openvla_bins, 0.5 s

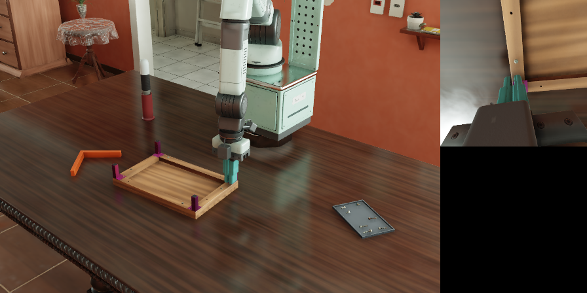R 30 89 1513, 0 91 42, -85 -22 47, 5. Camera 815, 0 -89 -46

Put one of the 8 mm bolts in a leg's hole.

128 130 129 128 128 128 15
